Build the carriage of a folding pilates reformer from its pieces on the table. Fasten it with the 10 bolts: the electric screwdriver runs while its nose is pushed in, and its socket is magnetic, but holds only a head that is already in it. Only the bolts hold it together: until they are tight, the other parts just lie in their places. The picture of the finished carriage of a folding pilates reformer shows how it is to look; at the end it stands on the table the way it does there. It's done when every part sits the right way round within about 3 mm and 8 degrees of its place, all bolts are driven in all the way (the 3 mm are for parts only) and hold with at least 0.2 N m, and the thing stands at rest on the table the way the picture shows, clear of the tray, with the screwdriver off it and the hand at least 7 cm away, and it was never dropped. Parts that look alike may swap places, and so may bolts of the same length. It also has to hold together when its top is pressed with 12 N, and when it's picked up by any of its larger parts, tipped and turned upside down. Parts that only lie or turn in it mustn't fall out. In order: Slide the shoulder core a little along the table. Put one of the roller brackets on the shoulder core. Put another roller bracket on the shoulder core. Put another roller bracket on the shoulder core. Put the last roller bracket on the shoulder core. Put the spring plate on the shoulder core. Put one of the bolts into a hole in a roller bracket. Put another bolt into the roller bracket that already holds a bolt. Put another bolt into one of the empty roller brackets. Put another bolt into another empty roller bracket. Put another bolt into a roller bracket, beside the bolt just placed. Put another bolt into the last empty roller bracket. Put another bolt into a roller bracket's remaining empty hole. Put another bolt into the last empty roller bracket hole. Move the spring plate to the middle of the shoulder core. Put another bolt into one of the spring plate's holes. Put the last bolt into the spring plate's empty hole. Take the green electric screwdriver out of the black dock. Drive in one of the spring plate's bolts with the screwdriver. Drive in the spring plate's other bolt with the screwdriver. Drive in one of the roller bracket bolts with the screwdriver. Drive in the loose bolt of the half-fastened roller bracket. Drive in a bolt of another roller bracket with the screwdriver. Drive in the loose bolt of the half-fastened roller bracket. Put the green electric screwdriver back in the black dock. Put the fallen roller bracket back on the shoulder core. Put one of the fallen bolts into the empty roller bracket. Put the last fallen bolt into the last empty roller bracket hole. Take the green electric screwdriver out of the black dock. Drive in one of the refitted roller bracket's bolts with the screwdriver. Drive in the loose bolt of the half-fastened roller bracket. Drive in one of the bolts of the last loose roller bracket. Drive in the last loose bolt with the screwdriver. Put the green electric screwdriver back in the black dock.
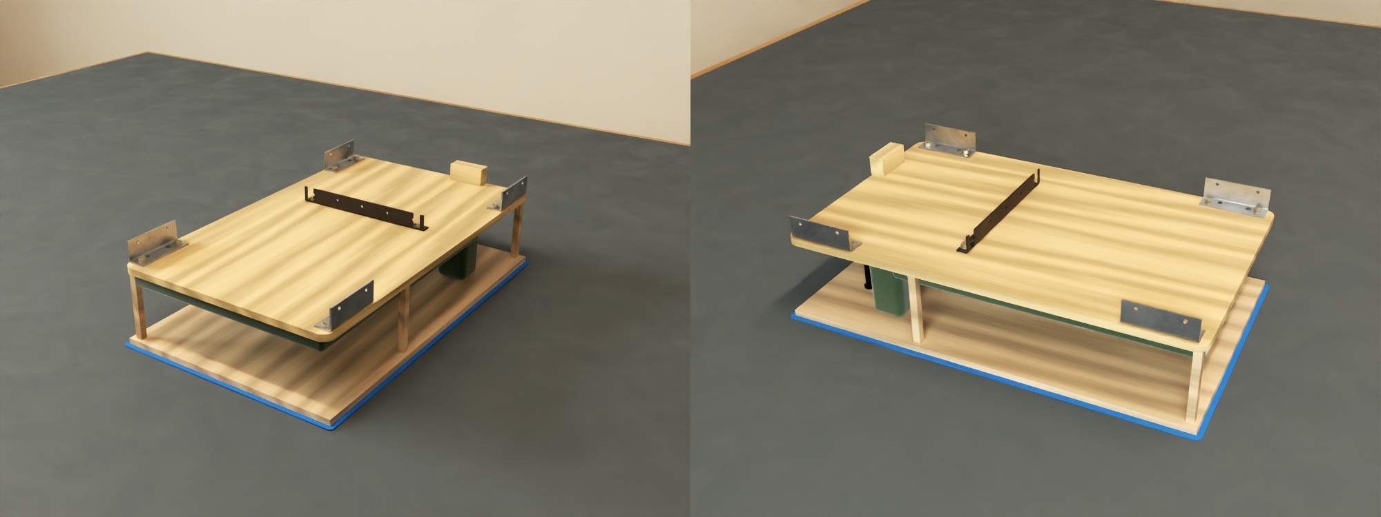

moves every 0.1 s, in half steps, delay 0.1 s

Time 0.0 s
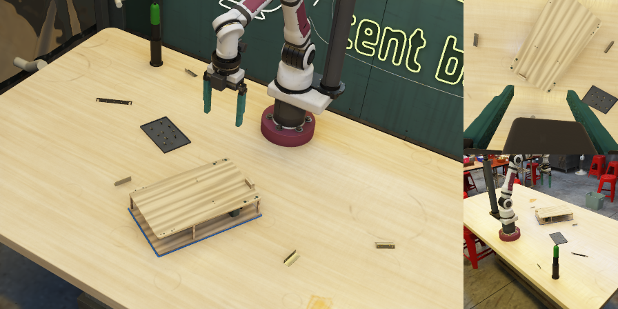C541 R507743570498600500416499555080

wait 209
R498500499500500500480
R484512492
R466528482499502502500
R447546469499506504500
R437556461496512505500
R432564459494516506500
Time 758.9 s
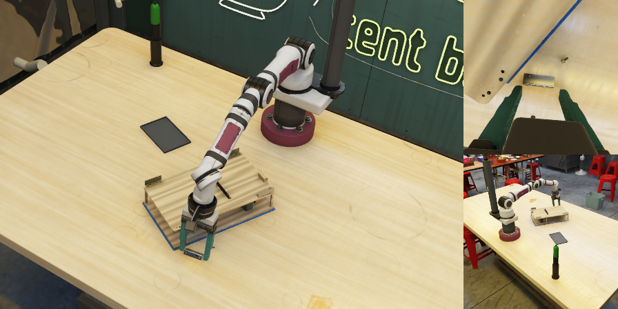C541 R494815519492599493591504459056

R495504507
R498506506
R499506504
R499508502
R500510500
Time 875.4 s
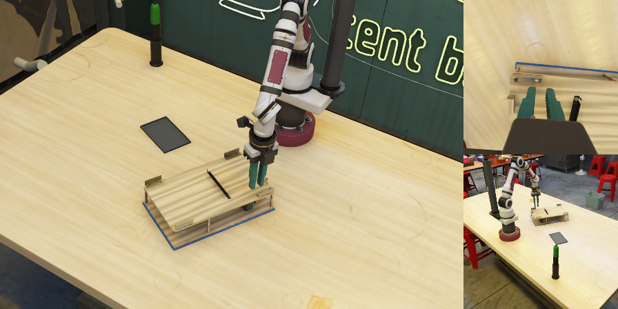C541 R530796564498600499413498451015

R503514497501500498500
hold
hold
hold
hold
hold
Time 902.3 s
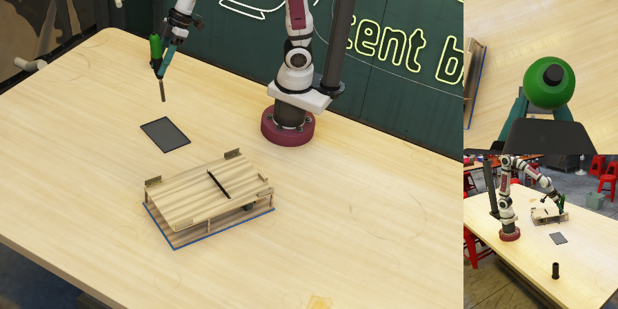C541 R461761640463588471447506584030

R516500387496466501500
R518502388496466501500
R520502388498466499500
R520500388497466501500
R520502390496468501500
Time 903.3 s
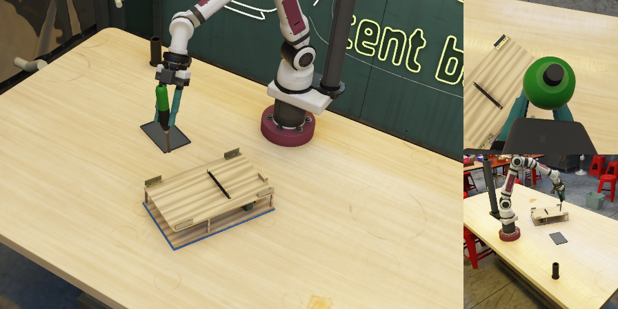C541 R469763583484588454410505542030

R523508392495474502500
R521508393494476504500
R521510393494476504500
R523512393494476504500
R524514396492478504500
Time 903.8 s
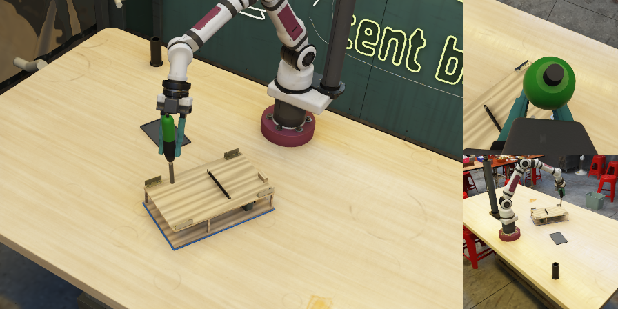C541 R474765555492586450402503521030

R523516398492482506500
R519516409492484506500
R515514427494488504500
R509514450495492502500
R506516472497496501500
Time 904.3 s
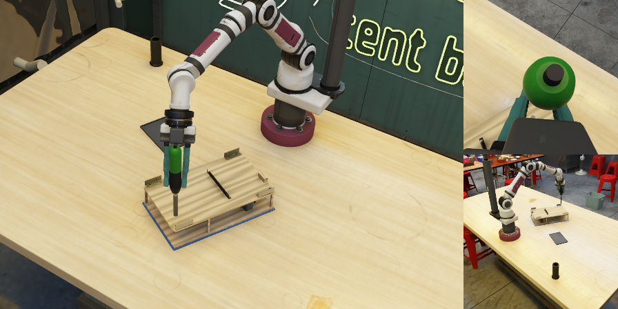C541 R479770533497584446400500507030

R502512488
hold
hold
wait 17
R499502502
R501506503498500499500
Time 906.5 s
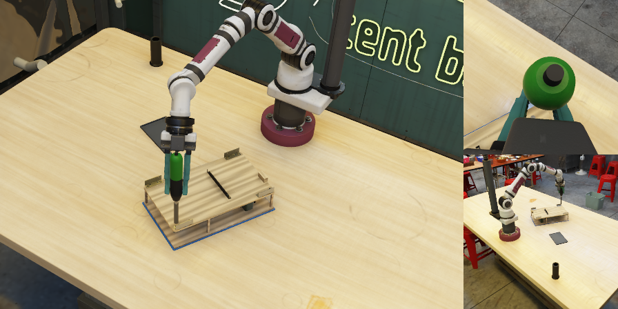C541 R479772530497583445400500506030

R501508503
R501508503
R500506500
R500504500
R500502500
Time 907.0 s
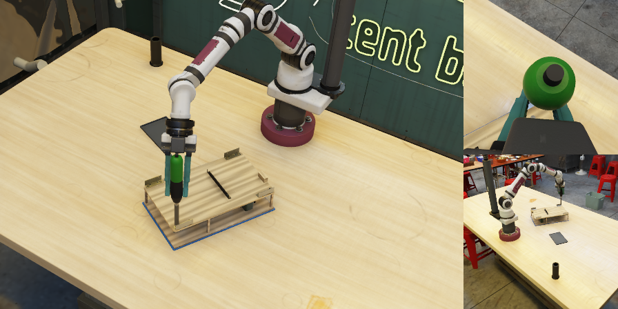C541 R479774531497583444400501506030

hold
hold
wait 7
R500504500
R500510500
R500512500
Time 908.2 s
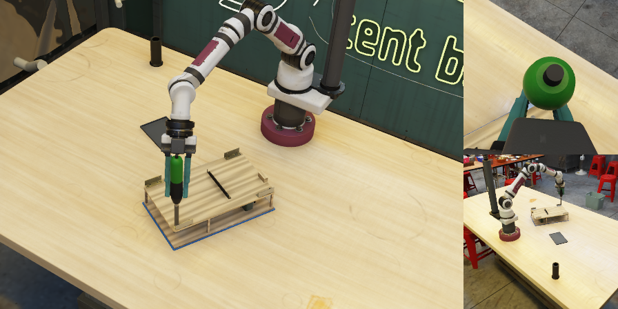C541 R479775530497583444400500506030

hold
R500506500
hold
hold
hold
hold
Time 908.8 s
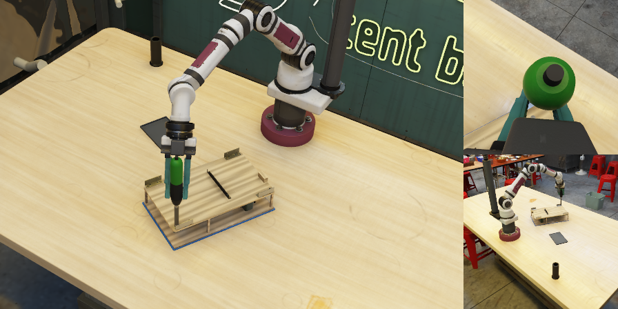C541 R479776531497583444400501506030

hold
hold
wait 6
R500506500
hold
R500508500
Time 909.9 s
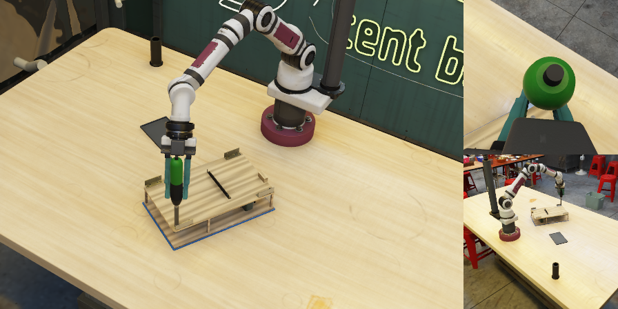C541 R479776531497583444400501506030

hold
hold
hold
hold
hold
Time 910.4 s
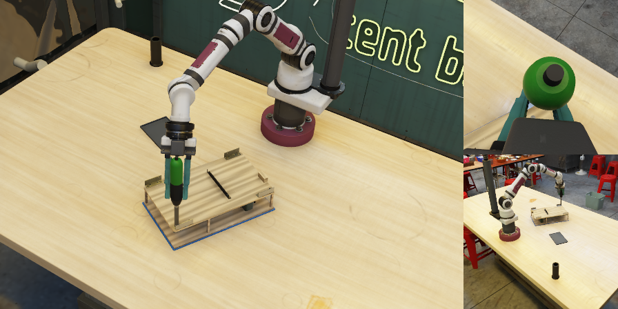C541 R479776531497583444400501506030

hold
R500508500
hold
hold
hold
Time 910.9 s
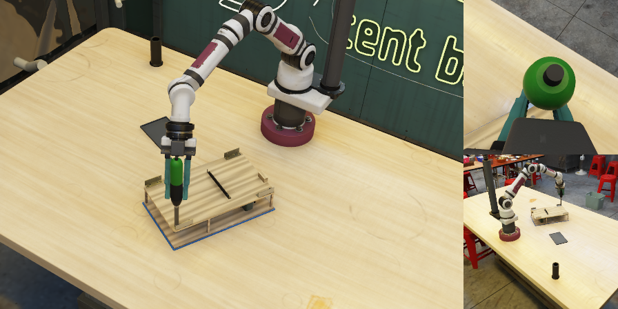C541 R479776531497583444400501506030

hold
hold
hold
hold
hold
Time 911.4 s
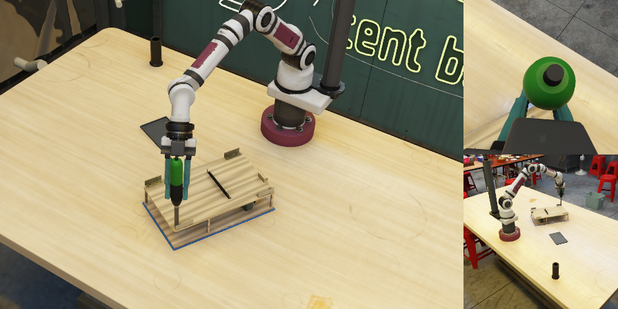C541 R479776531497583444400501506030

R500508500
hold
hold
hold
hold
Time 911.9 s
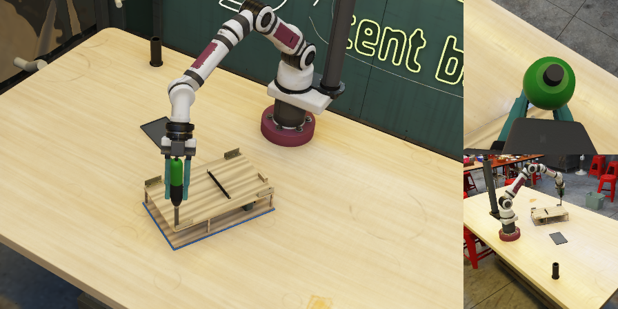C541 R479776531497583444400501506030

R501506498
hold
hold
hold
R500506500
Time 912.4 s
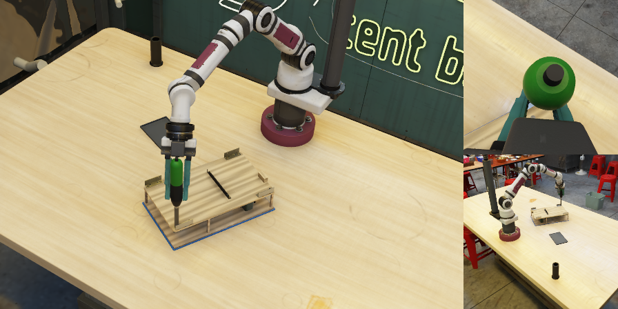C541 R479777531497583444400501506030

hold
hold
hold
hold
hold
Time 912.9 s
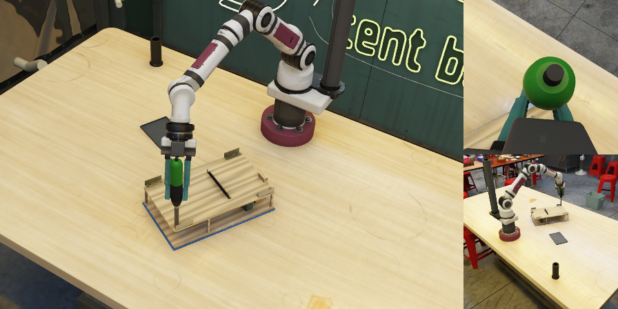C541 R479777531497583444400501506030

hold
hold
hold
hold
hold
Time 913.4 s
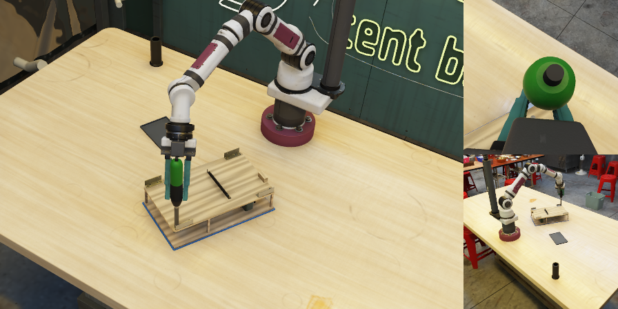C541 R479777531497583444400501506030

hold
hold
hold
R500502500
R500500500
hold
